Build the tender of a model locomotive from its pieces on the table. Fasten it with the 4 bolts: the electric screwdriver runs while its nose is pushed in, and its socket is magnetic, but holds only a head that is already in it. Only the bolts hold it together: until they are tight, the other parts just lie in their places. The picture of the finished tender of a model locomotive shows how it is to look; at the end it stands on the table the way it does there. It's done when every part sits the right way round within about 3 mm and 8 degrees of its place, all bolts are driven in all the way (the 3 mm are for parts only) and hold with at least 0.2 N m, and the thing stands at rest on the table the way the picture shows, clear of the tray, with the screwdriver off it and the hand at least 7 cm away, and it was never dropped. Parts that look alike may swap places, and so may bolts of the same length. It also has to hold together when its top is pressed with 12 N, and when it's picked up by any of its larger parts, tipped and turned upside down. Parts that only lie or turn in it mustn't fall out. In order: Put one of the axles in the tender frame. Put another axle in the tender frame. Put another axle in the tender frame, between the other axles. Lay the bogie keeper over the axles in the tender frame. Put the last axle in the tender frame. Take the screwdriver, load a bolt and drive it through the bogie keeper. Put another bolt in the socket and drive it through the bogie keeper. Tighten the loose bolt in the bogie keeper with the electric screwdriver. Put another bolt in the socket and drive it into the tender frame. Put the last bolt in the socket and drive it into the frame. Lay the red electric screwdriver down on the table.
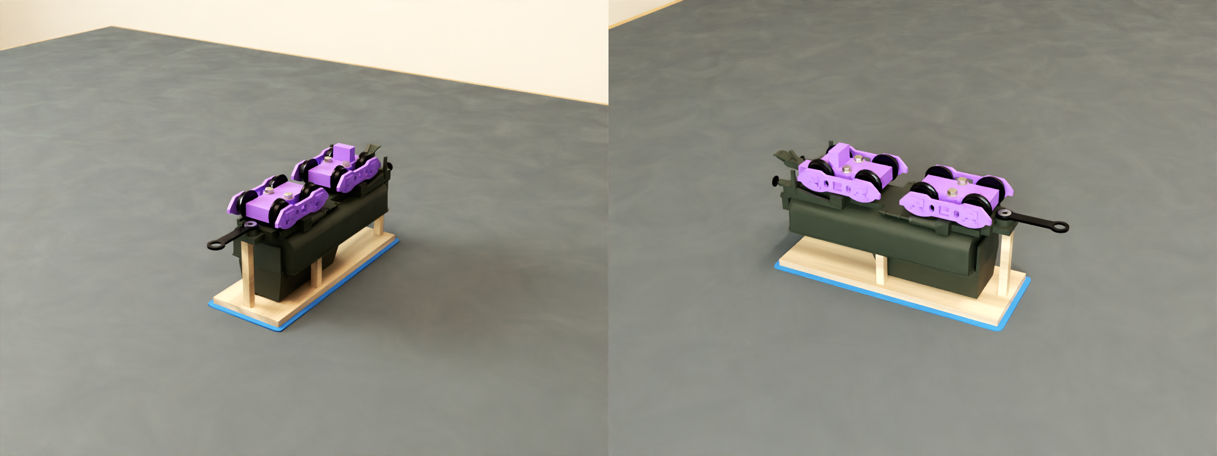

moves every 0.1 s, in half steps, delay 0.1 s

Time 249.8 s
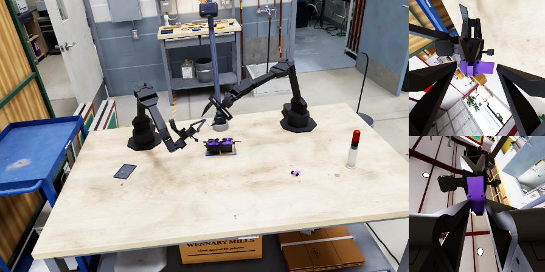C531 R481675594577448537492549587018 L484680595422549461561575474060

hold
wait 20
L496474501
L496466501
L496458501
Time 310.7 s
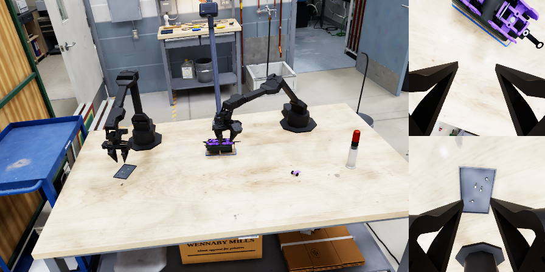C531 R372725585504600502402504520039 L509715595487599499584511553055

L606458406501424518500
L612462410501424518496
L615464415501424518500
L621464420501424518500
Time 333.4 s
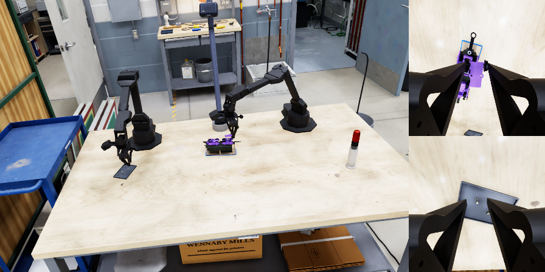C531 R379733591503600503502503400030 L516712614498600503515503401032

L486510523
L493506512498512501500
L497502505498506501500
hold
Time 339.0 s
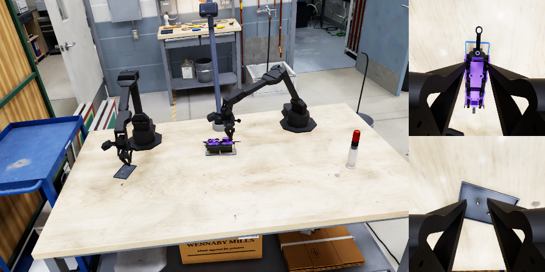C531 R379734591503600503502503400030 L514719618500600502499502400032

hold
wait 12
L498494499
hold
hold
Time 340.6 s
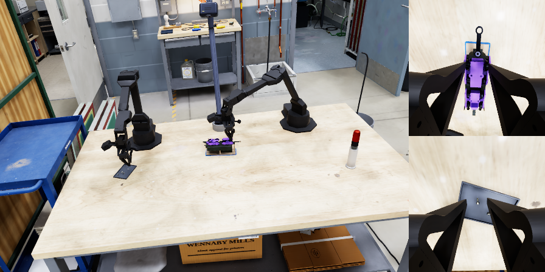C531 R379734591503600503503503400030 L514720618500600502499502400032

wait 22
L498492499
L498494499
L499496496
L499498496
L499500496
L501502496
L501504496
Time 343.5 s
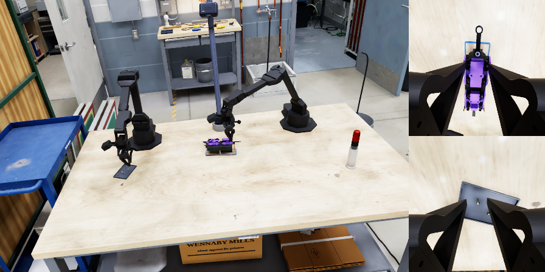C531 R379734591503600504503503400030 L514721618500600502499502400032

L499504496
L499504496
L499504496
hold
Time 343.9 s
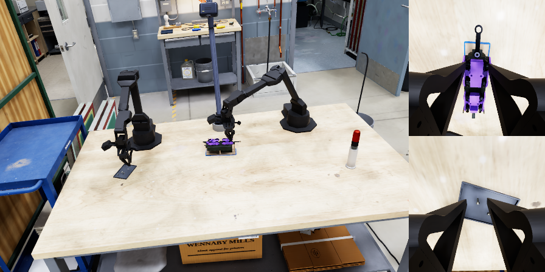C531 R379734591503600504503503400030 L514722618500600502499502400032

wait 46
L495496497
L493494498
L493492498
hold
hold
hold
hold
hold
hold
hold
hold
hold
hold
hold
hold
hold
hold
hold
hold
hold
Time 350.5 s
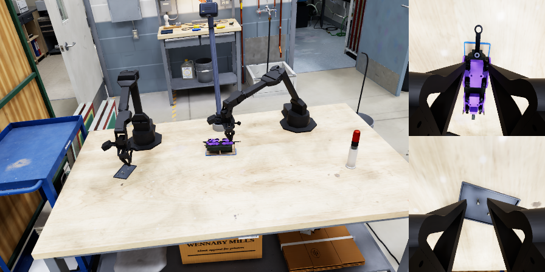C531 R379734591503600504503504400030 L514723617500600502499502400032

hold
hold
hold
hold
hold
hold
hold
hold
hold
hold
hold
hold
hold
hold
hold
hold
R499496496
hold
hold
hold
hold
hold
hold
hold
hold
hold
hold
hold
L494492500
L496490501
L497490503
L499490502
hold
L499488502
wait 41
L498484501
L498478499497500505500
L497472497
L495468495496500507514
L495466495496500507508
hold
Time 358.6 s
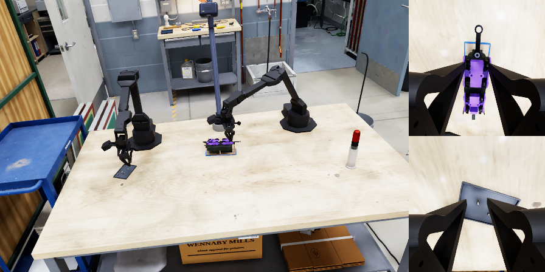C531 R379734591503600504503504400030 L514723618500600503499503400042

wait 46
L496466495
L495456495494500508500
L495444495
L495434495494500510500
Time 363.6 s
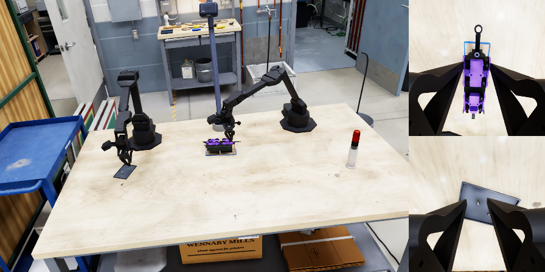C531 R379734591503600504503504400030 L514722617500600502499502400040

L493426496
L493424496
L493424496
hold
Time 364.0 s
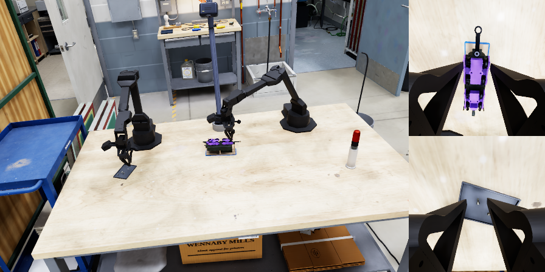C531 R379734591503600504503504400030 L514720617501600503499503400040

L495438495
hold
hold
hold
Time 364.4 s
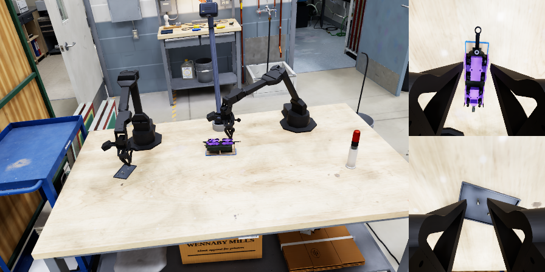C531 R379734591503600504503504400030 L514718617501600503499503400040

hold
hold
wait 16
R499496496498500501496
R499502496
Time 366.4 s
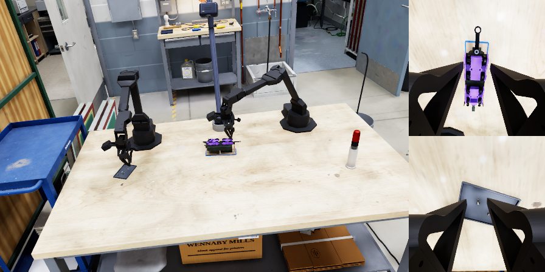C531 R379734591503600504503504400027 L514717617500600502499502400040

R495512497498500501496
R495520497
R494528500498502501496
R494528500
